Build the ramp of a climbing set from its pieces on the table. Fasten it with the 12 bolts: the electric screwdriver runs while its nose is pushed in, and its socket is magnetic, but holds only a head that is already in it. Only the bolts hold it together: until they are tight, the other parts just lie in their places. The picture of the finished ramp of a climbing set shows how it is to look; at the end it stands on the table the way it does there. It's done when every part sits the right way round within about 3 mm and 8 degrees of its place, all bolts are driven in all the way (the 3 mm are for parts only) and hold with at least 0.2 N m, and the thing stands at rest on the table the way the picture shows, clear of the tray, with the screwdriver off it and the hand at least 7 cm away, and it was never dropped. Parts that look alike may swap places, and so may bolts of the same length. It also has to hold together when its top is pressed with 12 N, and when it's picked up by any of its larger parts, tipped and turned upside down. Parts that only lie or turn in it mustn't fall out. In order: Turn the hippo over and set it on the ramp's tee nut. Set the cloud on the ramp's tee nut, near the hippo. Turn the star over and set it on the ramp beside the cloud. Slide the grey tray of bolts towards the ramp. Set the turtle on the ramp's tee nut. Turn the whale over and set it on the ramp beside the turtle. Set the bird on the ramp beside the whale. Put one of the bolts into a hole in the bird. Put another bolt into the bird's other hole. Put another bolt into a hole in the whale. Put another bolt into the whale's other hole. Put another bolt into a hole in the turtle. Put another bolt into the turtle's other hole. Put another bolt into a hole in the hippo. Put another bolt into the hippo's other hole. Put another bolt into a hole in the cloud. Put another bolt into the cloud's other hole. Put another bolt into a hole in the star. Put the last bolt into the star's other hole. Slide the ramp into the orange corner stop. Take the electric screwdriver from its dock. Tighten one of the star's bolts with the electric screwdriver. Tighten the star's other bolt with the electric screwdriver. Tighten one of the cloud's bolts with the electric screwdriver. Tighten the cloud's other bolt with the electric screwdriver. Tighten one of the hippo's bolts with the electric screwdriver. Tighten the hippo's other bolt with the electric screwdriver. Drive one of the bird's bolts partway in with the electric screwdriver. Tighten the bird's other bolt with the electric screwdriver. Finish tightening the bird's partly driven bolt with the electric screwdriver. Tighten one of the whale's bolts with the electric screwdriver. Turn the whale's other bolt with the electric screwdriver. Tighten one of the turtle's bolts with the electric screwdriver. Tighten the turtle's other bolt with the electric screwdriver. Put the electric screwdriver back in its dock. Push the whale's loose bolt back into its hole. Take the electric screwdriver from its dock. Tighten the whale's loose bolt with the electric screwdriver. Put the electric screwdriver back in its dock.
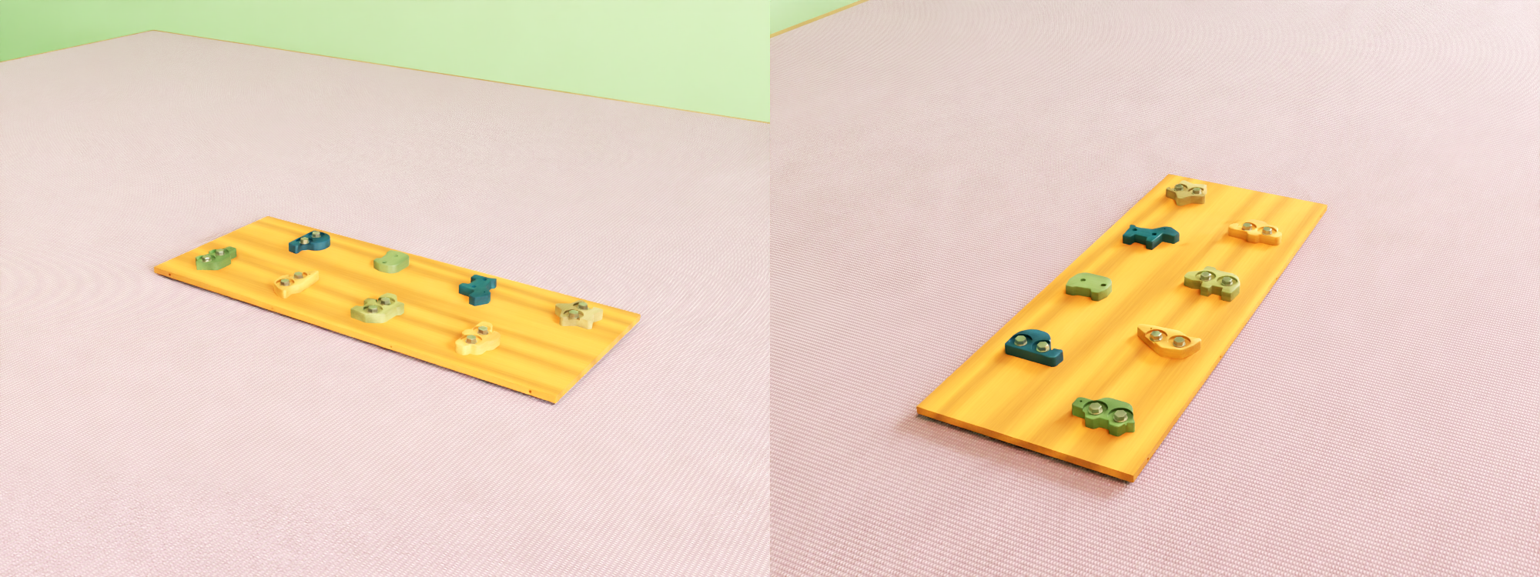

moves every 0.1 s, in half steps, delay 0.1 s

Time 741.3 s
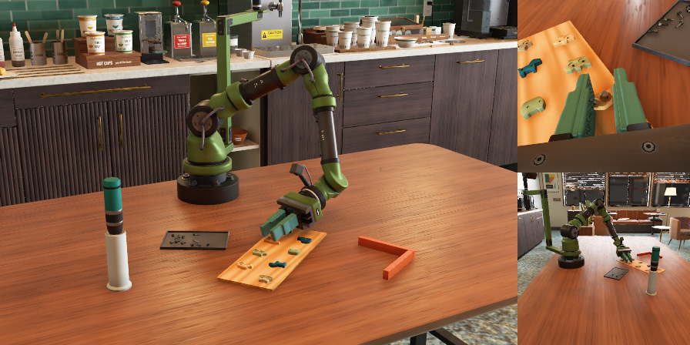C518 R504646592431531435432500573022e529560665

hold
hold
Re504504513
hold
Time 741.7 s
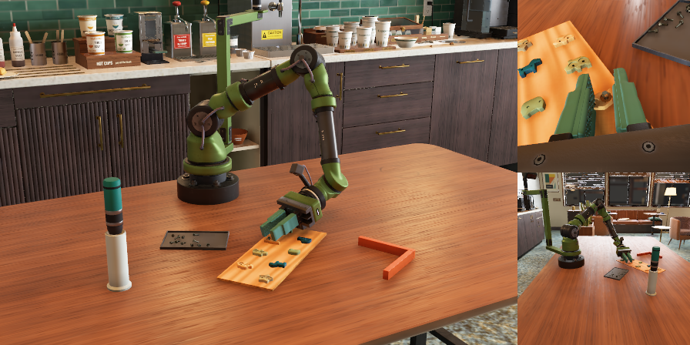C518 R504646592431531435432500573022e529560665

hold
hold
hold
hold
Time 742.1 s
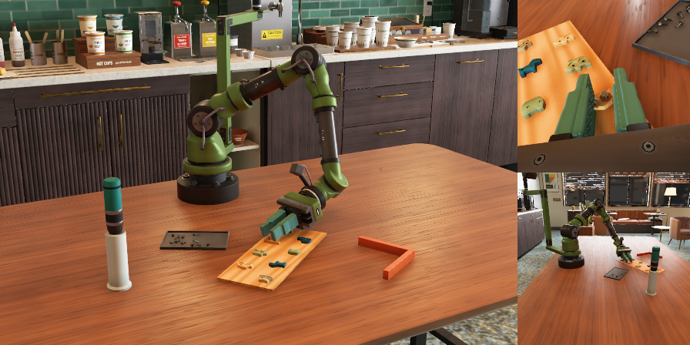C518 R504646592431531435432500573022e530560666

hold
hold
hold
hold
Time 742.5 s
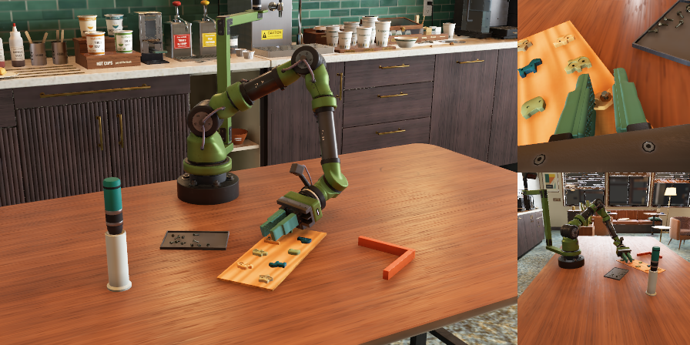C518 R504646592431531435432500573022e530560666

hold
hold
hold
hold
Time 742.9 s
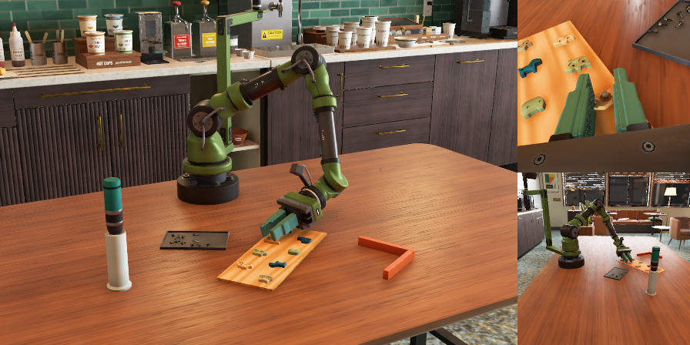C518 R504646592431531435432500573022e530560666

hold
hold
hold
hold
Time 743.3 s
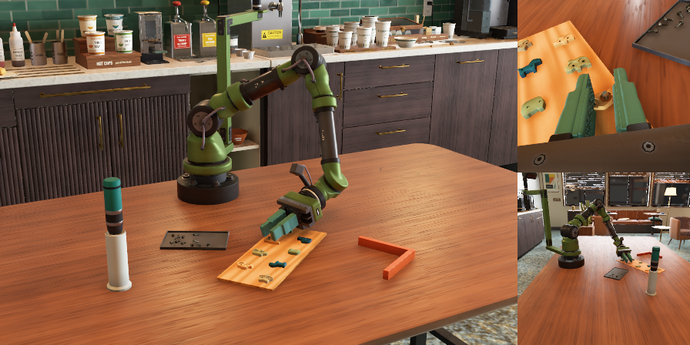C518 R504646592431531435432500573022e530560666

hold
hold
hold
hold
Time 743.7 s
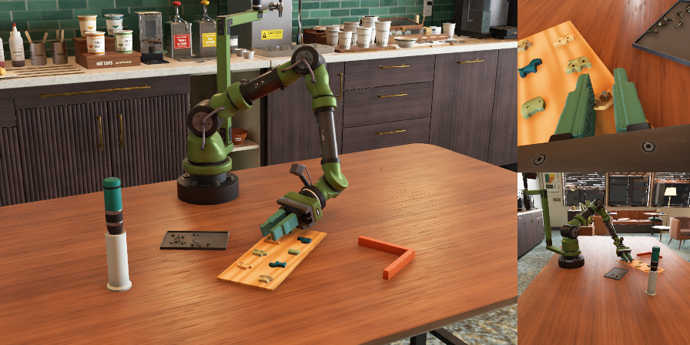C518 R504646592431531435432500573022e530560666

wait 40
R500496500
R499490502
R496484503505504498500
R490480502513510497503
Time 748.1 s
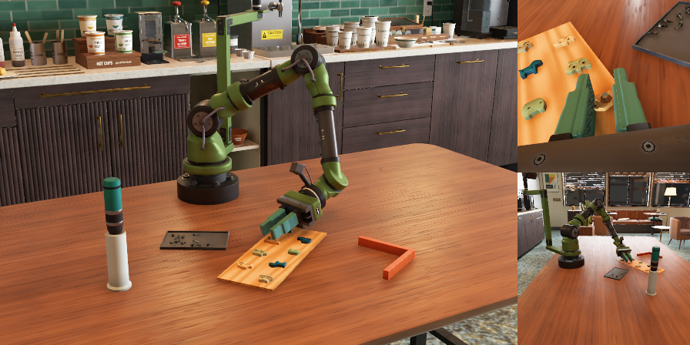C518 R504644592430531435432500573022e529558666

R479478501520518496500
R470480503530524493500
R456486507541532485500
R445490508549538478503
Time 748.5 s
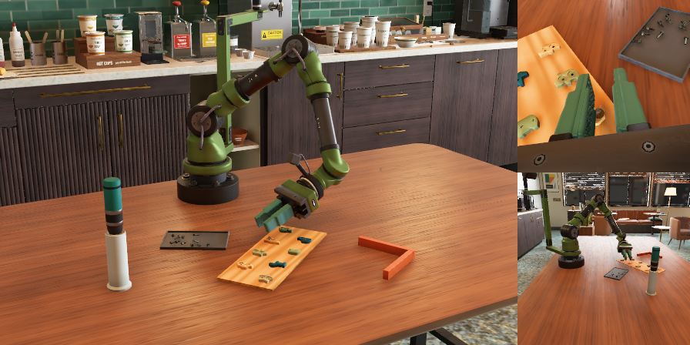C518 R498640593424546454443488582025e519548658

R440494508551538470496
R438498507547536459500
R435500510539532448500
R432500515531526442500
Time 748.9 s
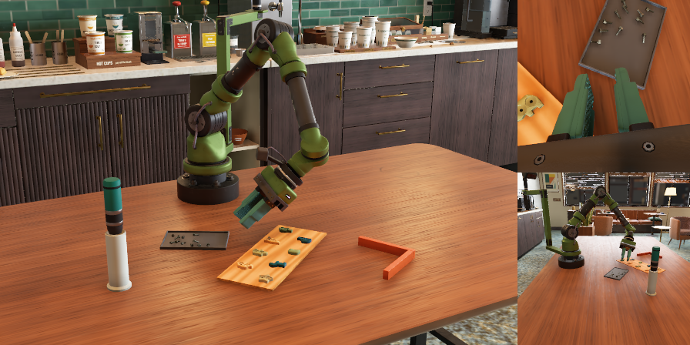C518 R485639595434575497461470587021e499538645

R426502519518522437500
R421506523503520435500
R428512524492518440500
R437516522486516448500
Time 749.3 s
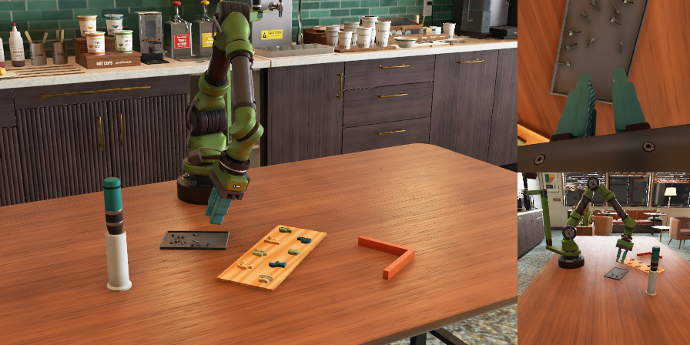C518 R471640599471595513463477590021e480530646

R451516518485512463500e454486520
R467514513487508478500
R483512507491504487500e492498503
R492508503
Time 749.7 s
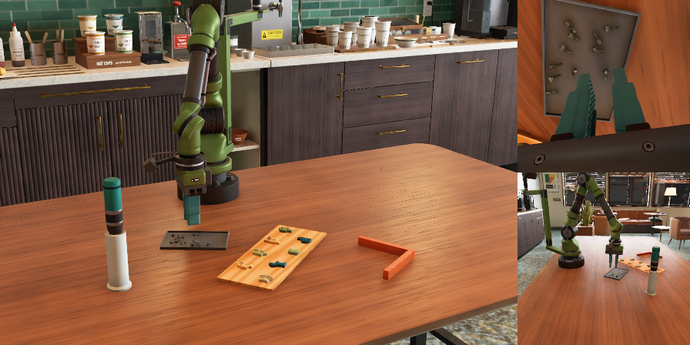C518 R460643603502600502468499595021e468526650

R497506501
hold
hold
hold
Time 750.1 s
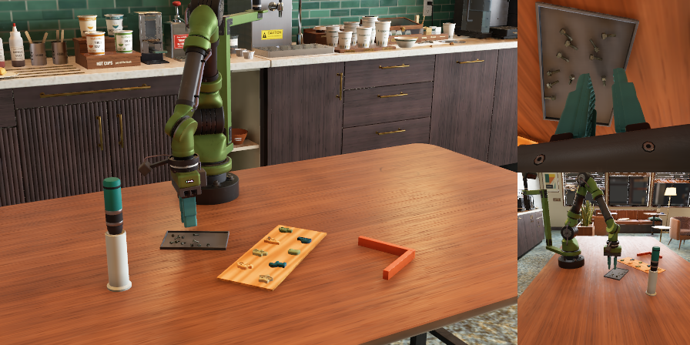C518 R459644603504600501468500595021e468526650

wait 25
R500504500500502500490
R502510501500506500500
R503516499500508500500
R503516499499510502500
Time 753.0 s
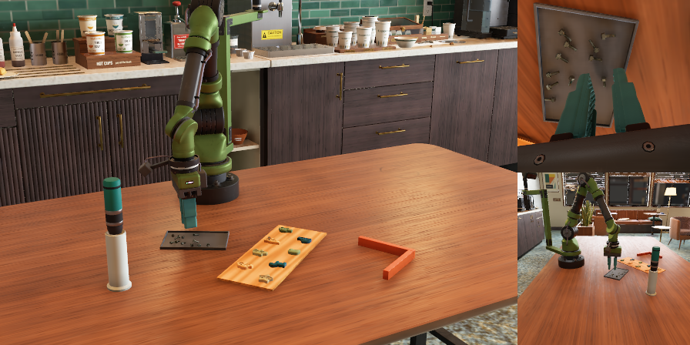C518 R459646603504600501471500596021e469527648

R502516501499510502500
R502516501500506500500
R502514501500504500500
R500512500
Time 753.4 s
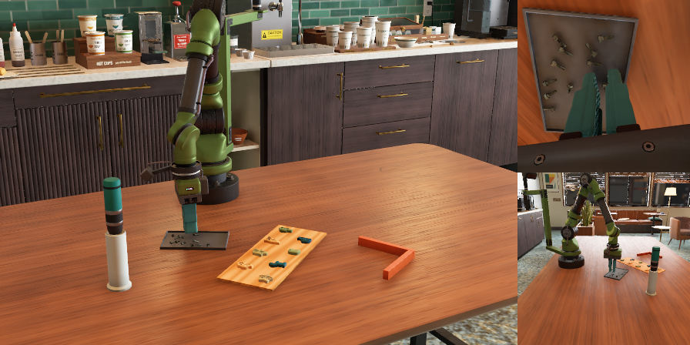C518 R460649603503600501476500597011e470528645

R500512500
R500510500
R500506500
R500504500
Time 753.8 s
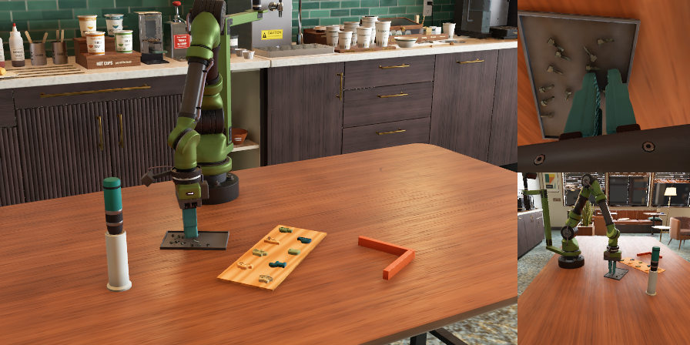C518 R460652603503600501477500597011e470529644

hold
hold
R500502500500500500489
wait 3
R502502501
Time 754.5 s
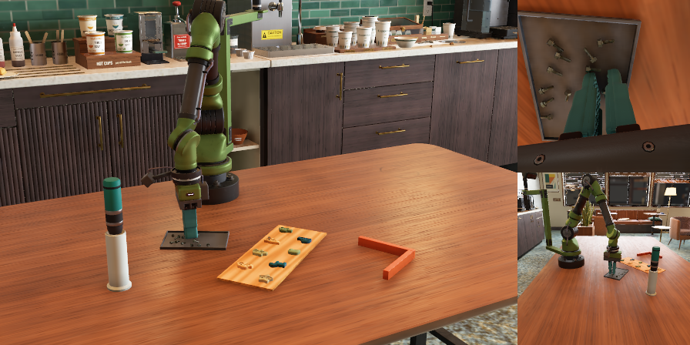C518 R460652603503600501477500597006e470529643

hold
hold
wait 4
Re476498499
hold
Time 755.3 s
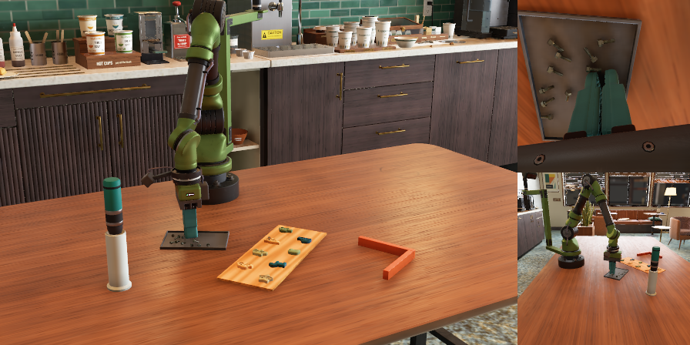C518 R460652603503600501477500597006e468529644

hold
R500502500
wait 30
R500498500
R500494500
R504486497504500502500e517498506
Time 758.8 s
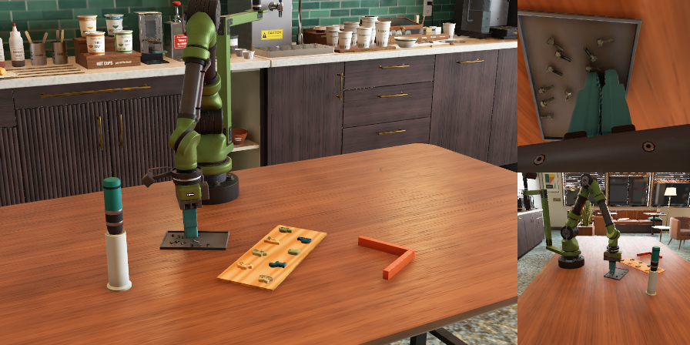C518 R460652603503600501477500597006e467529644

R512478495510500503500
R526474488518498509500e538506496
R538472483526498515500
R552474481534500526500
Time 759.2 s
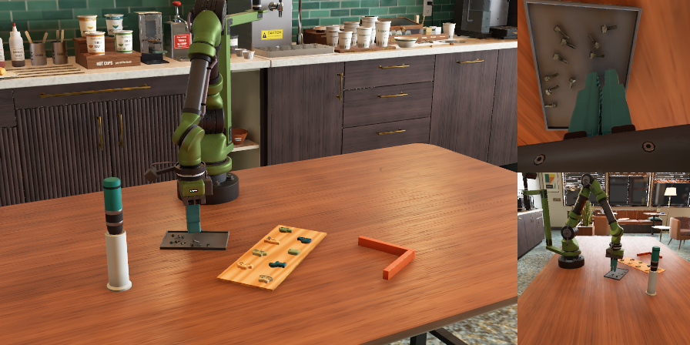C518 R464647601498599511476489597006e475530643

R562476479538500537500
R571480479536502549500
R572482480531504558500
R571486484520506563500
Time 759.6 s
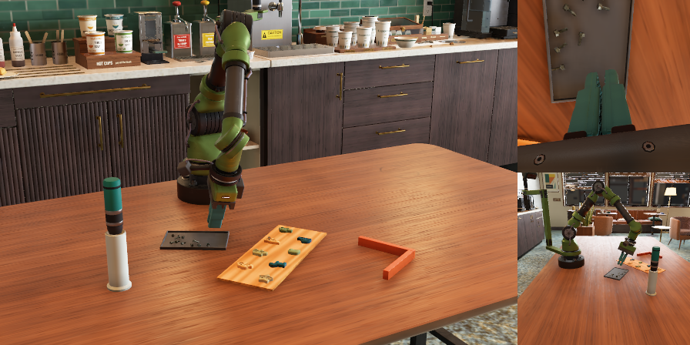C518 R478641597469588537486458590006e494542633

R568490489509508567500
R564496492495508569500e600598496
R562500493484506568500
R558500495475504564500
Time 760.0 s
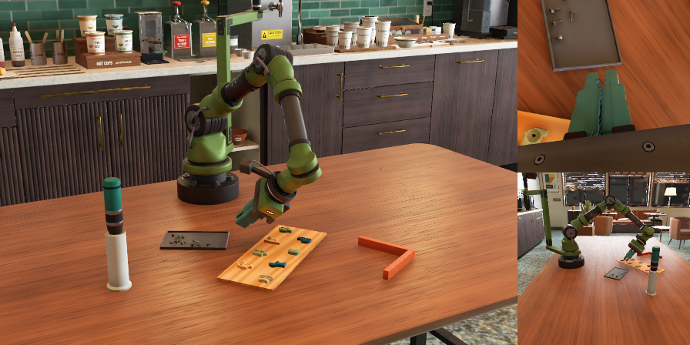C518 R492639594433561542515456588006e515563632

R555502498466504559500
R548506497465502547500e556584528
R538512496468500538500
R525514495476498526500
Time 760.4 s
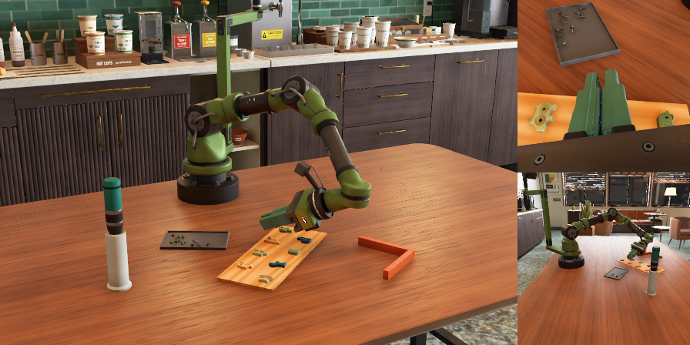C518 R504640593413538532529487595006e527581637

R516514495485498517500
R508512497492500507500
R503510499
R500506500500500500500
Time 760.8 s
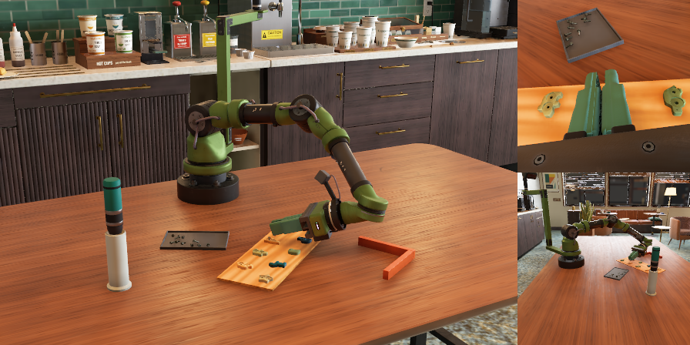C518 R507643592409531528529500596006e529587637

R498502499
hold
hold
hold
hold
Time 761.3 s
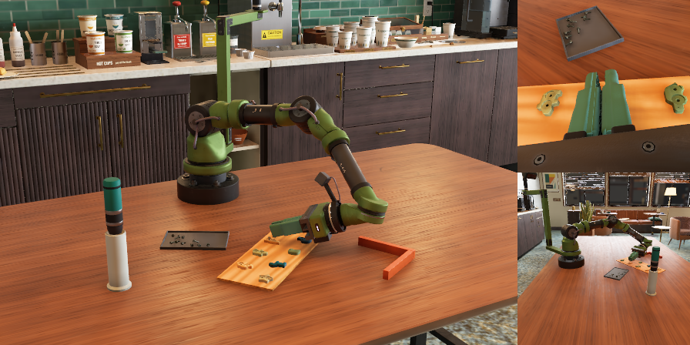C518 R507643592409531528529500596006e528587637

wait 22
R501502498
R501504498
R498506499
R500506500
R500506500
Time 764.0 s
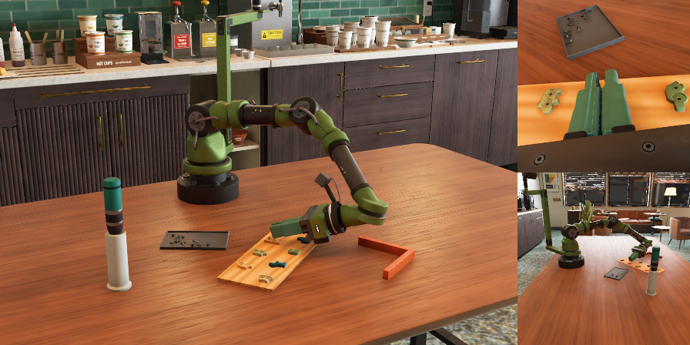C518 R506644592409531528529500596006e528588637

R500506500
R500506500
hold
R500502500
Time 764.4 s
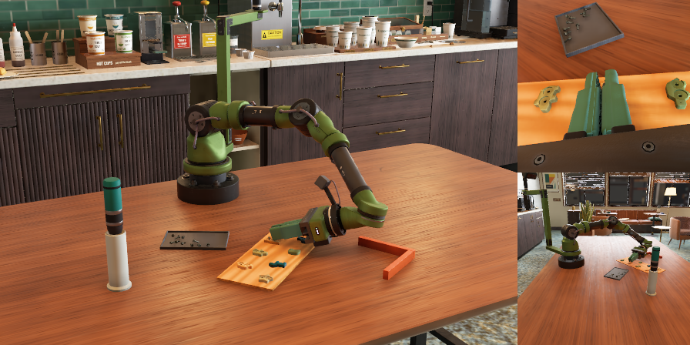C518 R507646592409531528529500596006e528589636

R500502500
hold
hold
hold
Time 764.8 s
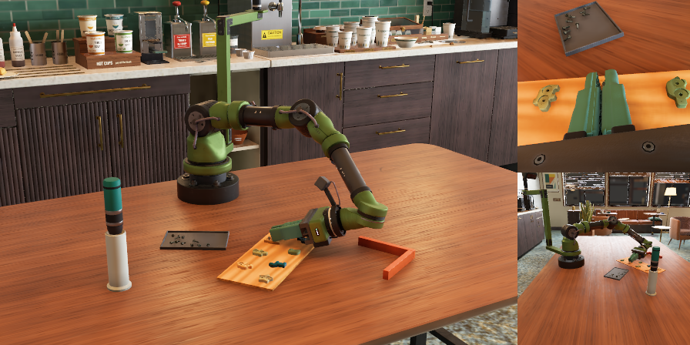C518 R507646592409531528529500596006e528589636

hold
Re495494493
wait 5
R500500500500500500516
hold
hold
hold
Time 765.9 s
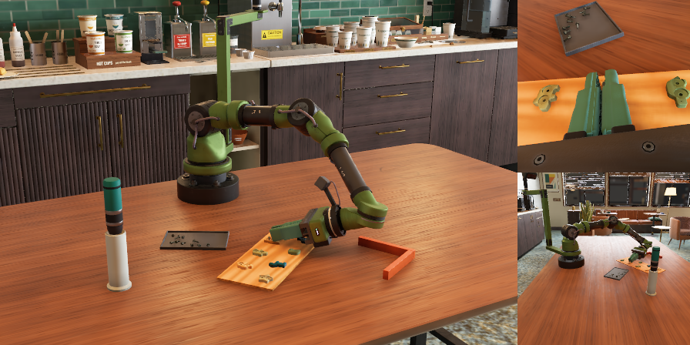C518 R507646592409531528529500596006e528588636

hold
hold
hold
hold
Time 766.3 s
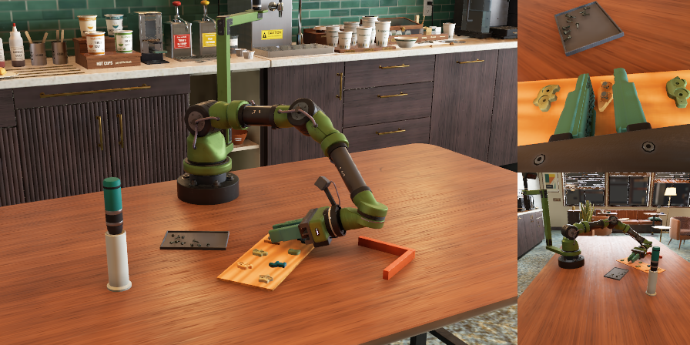C518 R507646592409531528529500596022e528588636

hold
hold
hold
Re496496494
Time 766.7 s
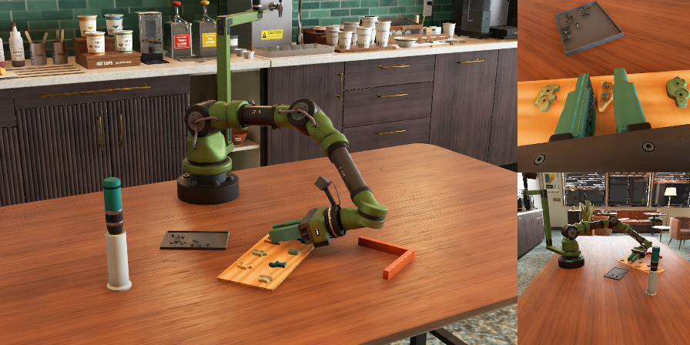C518 R507646592409531528529500596022e528588636

hold
R500500500
hold
hold
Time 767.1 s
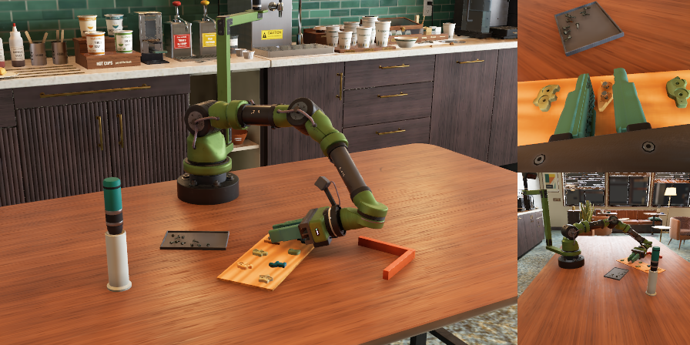C518 R507646592409531528529500596022e527588635

hold
hold
hold
hold
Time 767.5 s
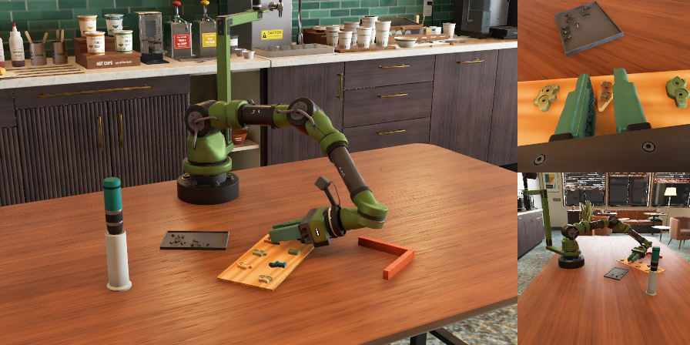C518 R507646592409531528529500596022e527588635

hold
hold
hold
hold
